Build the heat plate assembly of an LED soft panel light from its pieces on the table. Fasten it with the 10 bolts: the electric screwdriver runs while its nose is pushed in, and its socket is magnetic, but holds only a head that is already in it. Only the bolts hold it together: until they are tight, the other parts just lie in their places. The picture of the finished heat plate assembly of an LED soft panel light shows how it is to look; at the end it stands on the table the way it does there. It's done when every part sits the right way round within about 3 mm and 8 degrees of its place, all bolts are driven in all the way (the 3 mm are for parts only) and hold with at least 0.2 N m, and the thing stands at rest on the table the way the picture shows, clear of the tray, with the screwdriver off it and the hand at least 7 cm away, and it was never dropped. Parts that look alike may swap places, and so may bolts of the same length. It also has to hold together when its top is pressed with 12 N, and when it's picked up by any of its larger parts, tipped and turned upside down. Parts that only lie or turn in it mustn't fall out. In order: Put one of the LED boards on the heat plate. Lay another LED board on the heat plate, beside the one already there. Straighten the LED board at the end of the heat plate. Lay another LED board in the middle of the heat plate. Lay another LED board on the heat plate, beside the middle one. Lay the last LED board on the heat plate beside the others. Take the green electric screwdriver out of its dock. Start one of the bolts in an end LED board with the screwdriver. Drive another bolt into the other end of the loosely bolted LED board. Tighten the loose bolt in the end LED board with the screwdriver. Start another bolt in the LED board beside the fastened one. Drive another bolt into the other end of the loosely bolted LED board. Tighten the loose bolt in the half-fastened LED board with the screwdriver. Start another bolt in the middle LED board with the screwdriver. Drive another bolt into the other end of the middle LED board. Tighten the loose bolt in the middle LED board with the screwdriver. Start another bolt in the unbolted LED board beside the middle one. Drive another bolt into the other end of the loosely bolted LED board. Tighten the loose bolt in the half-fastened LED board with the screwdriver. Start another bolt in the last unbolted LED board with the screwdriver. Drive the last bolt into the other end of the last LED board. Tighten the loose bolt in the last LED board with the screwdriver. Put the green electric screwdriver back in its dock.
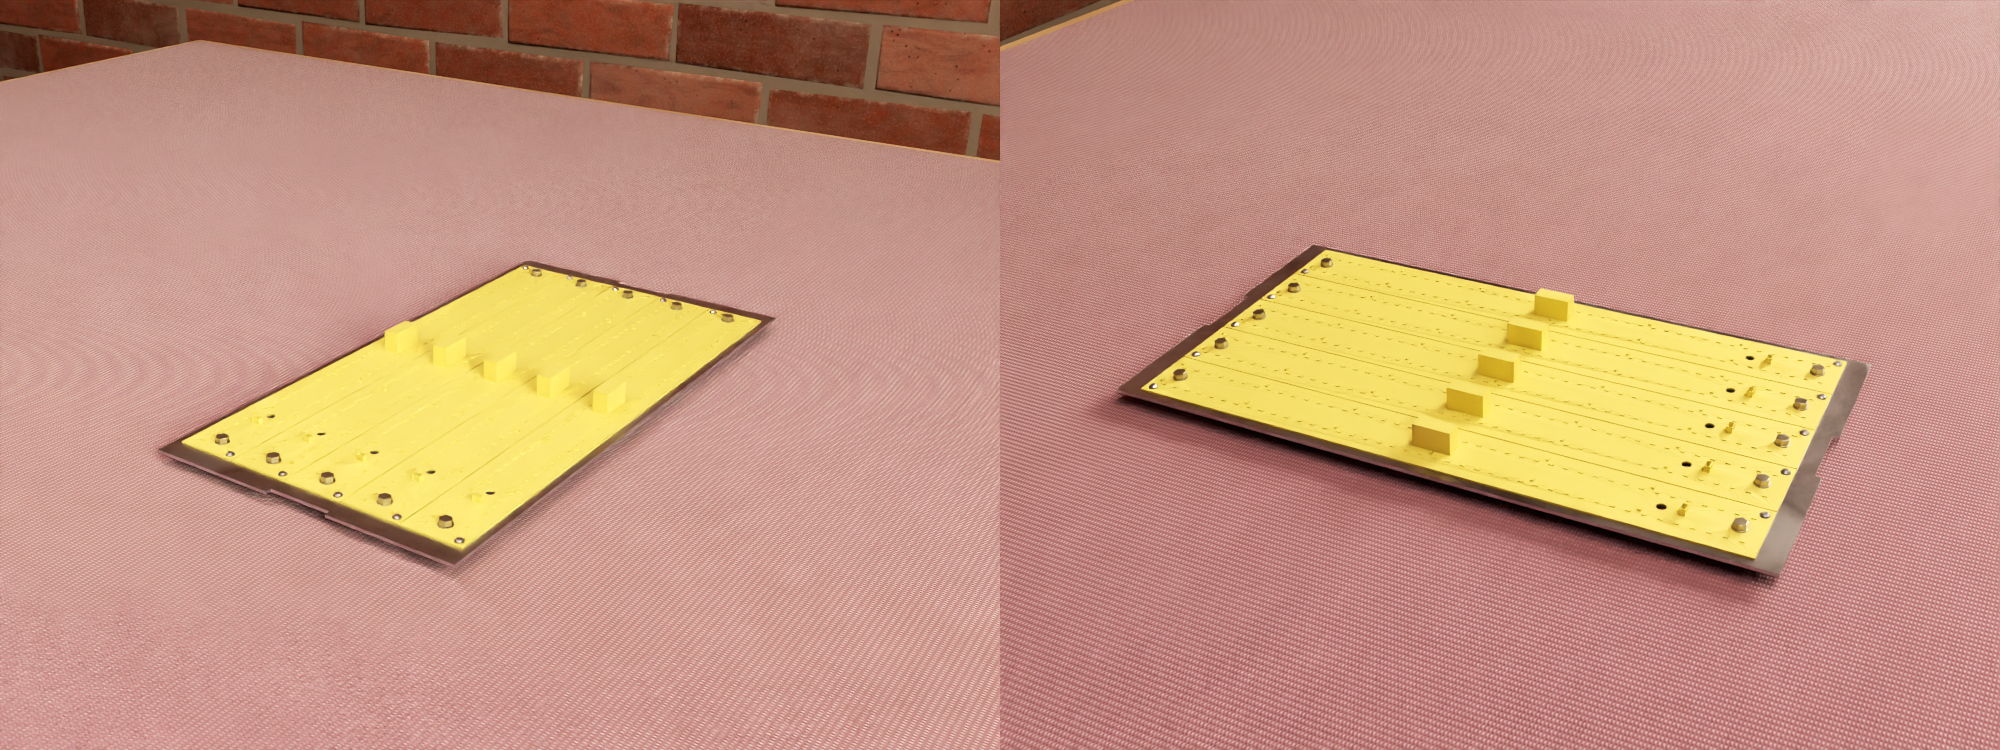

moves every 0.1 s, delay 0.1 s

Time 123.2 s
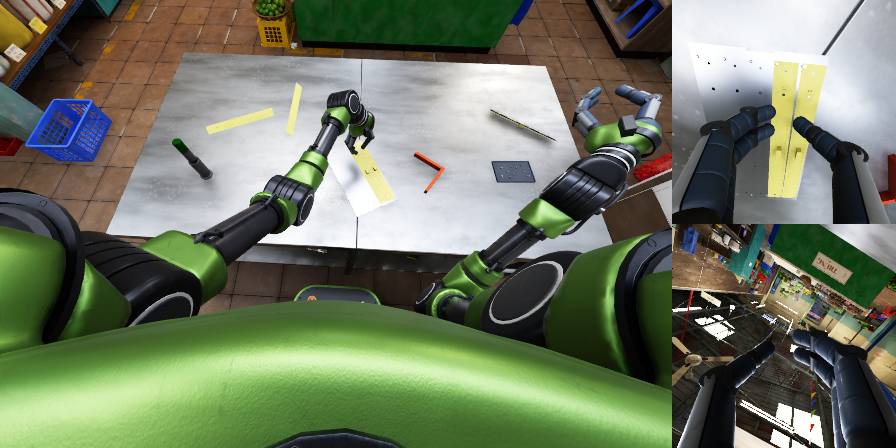C569 R633587349525502597420556520019t500481646i512517647m488517647e560653252 L520685399500600500592499539019t500519646i512482647m488483647e468626313

L519499507
L519499506
L513499504
L506499501500500500500
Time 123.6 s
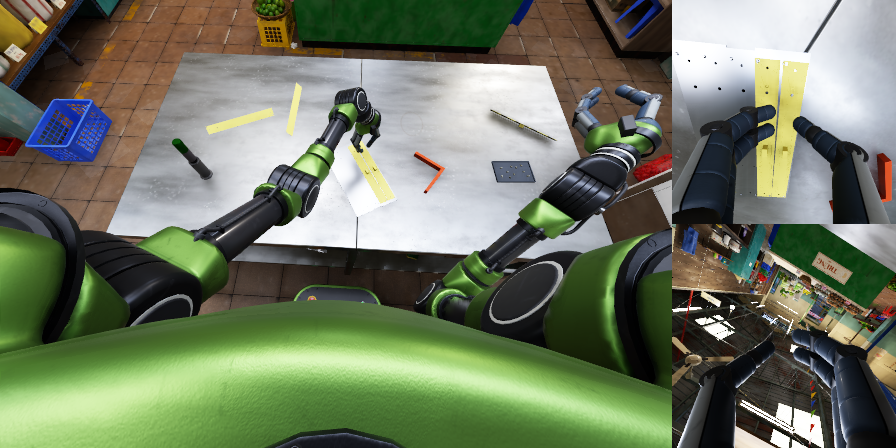C569 R633587349525502597420556520019t500481646i512517647m488517647e560653252 L526685401500600500592500539019t500519646i512482647m488483647e471621316

hold
hold
hold
hold
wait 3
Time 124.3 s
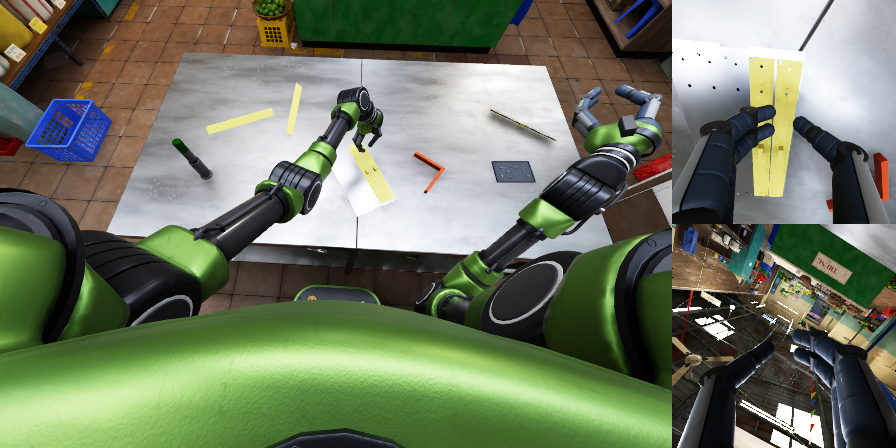C569 R633587349525502597420556520019t500481646i512517647m488517647e560653252 L527685402500600500592500539019t500519646i512482647m488483647e473619317

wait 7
L501500495t500497499i500502499m500502499
L504502487t500490497i500507498m500507498
L507503479t500482492i500513495m500513495
L510503474t500479490i500517494m500516494
L512503471t500507503i500496502m500496502
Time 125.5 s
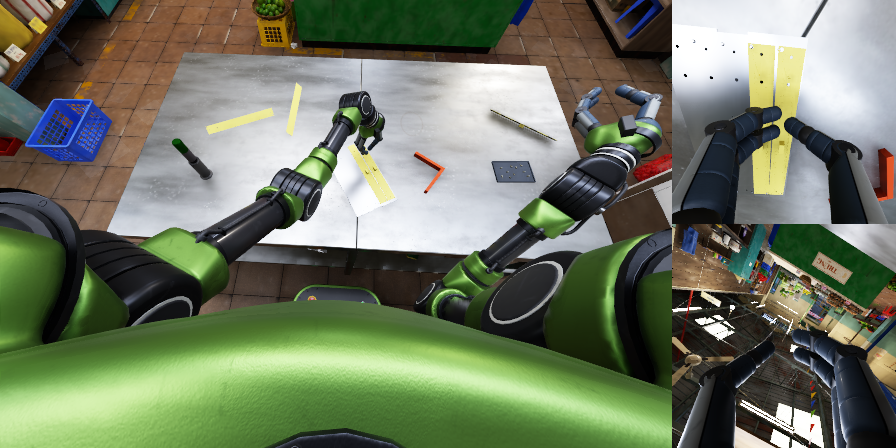C569 R633587349525502597420556520019t500481646i512517647m488517647e560653252 L528686398500600500592500539003t500509642i512489644m488489644e473622314

L513503469500501500500
L512505470
L512509472
L509512478
